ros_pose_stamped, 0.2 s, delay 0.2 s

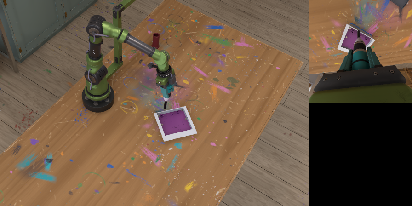R 343 126 202, 26 2 -97, -5 100 1, 41. Camera 841 -889 1657, -29 51 -81, 83 56 6
pose: {position: {x: 0.3432, y: 0.1261, z: 0.2025}, orientation: {x: -0.022, y: 0.991, z: 0.006, w: 0.130}}
gripper: {position: 0.0406}

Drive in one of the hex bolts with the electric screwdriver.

pose: {position: {x: 0.3338, y: 0.0858, z: 0.1927}, orientation: {x: -0.026, y: 0.991, z: 0.006, w: 0.130}}
gripper: {position: 0.0312}
